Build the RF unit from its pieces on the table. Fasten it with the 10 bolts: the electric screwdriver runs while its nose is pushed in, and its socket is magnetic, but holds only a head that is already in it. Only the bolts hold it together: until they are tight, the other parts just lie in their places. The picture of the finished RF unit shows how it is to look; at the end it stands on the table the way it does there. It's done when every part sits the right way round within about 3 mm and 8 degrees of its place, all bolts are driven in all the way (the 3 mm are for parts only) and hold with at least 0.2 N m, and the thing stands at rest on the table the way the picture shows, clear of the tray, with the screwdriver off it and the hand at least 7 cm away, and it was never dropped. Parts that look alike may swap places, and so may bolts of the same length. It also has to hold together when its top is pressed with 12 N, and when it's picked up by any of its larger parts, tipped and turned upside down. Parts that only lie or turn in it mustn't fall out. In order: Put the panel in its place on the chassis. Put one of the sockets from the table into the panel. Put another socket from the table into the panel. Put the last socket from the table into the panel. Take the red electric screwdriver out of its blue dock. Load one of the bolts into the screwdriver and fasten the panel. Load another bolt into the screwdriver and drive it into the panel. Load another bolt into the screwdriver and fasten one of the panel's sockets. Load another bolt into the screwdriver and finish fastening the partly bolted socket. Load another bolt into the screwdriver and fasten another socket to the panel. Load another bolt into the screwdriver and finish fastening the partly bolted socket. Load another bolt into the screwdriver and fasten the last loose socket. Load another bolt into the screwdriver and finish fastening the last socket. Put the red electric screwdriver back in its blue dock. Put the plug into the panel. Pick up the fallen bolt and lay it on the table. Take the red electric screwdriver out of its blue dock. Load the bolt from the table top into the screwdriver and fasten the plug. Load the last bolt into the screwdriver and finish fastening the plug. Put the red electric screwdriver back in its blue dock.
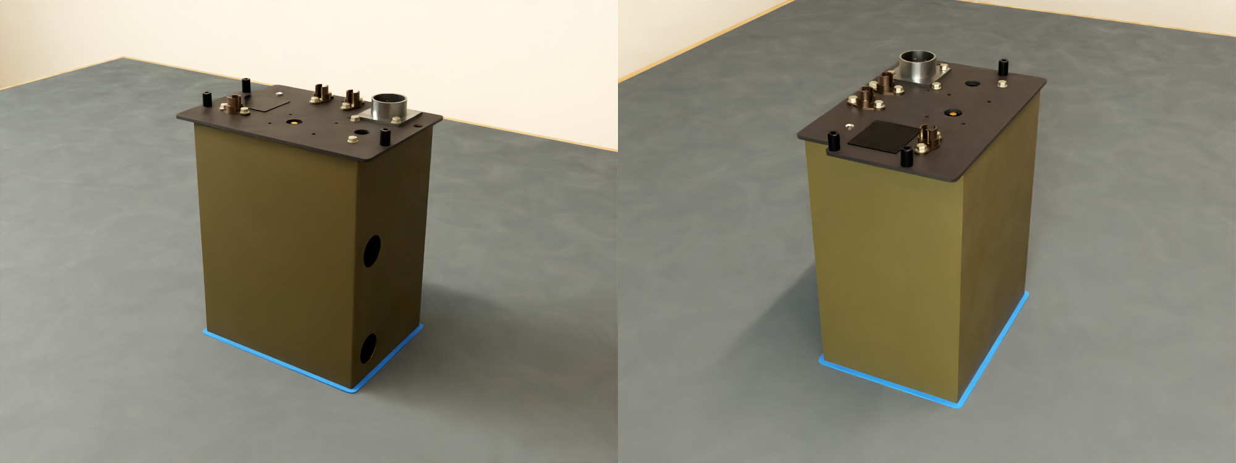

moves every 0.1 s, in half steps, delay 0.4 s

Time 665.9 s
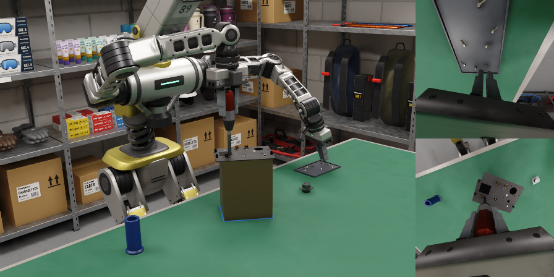C516 R510578589500600500581500558033e442534567 L603650690530595513460500592008e559570743

hold
hold
hold
hold
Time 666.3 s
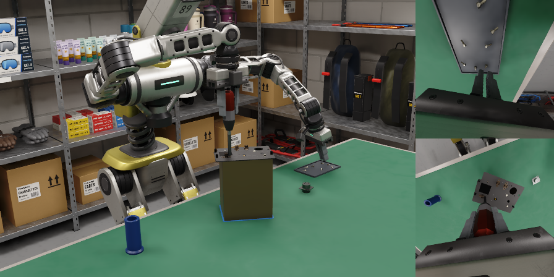C516 R510578589500600500581500558033e442534567 L603650690530595513460500592008e559570743

hold
hold
hold
hold
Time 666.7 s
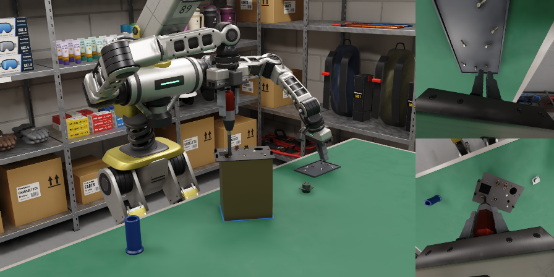C516 R510578589500600500581500558033e442534567 L603650690530595513460500592008e559570743

hold
hold
hold
hold
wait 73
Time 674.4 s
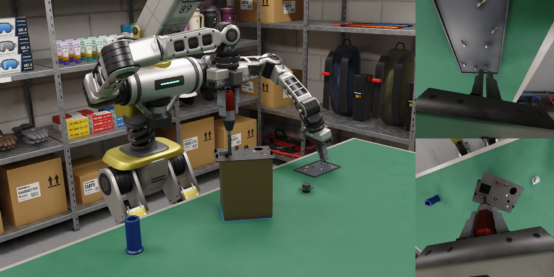C516 R510578589500600500581500558033e442534567 L603650690530595513460500592008e559570743

hold
hold
hold
hold
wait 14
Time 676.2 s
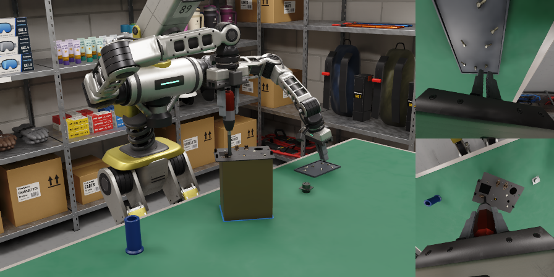C516 R510578589500600500581500558033e442534567 L603650690530595513460500592008e559570743

hold
hold
hold
hold
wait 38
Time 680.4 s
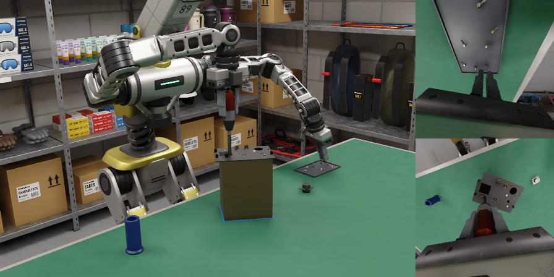C516 R510578589500600500581500558033e442534567 L603650690530595513460500592008e559570743

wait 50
R500502498
R500500498
R500494498
R500488500
R500478500
R500468500 L500500500
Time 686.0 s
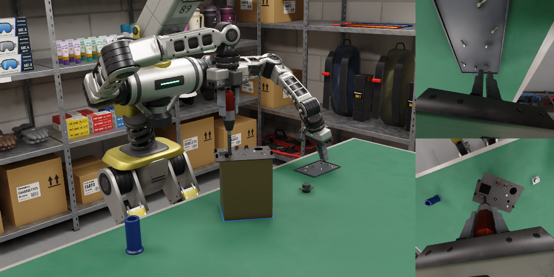C516 R510578589500600500581500558033e442534567 L603650690530595513460500592008e559570743

R500472500e499482508
R500480500
R500486500
hold
